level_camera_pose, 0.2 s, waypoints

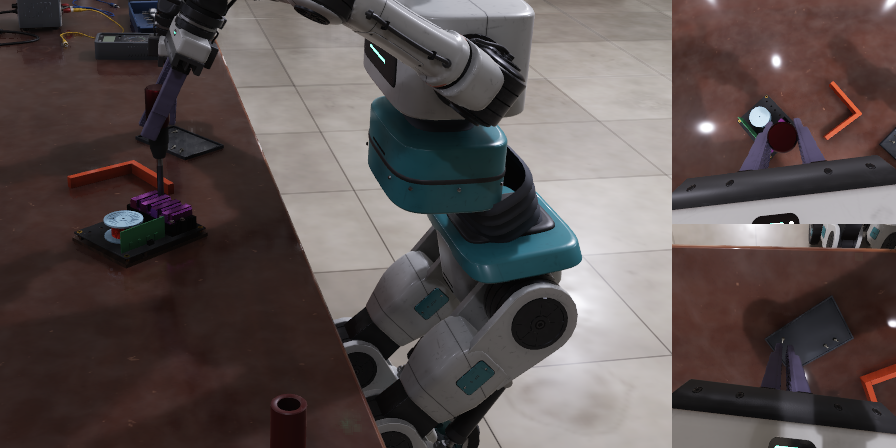R -297 719 2027, -7 100 0, 9 0 -100, 8. L -268 592 1621, -42 90 -9, -22 0 98, 37. Base. Camera 758, 2 42 91, 100 -4 0
R426680757493600500509500400008 L433648655458590491478500598037 B500500500

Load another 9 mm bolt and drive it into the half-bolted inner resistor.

R426680757492600500509500400009 L433648655458590491478500598026
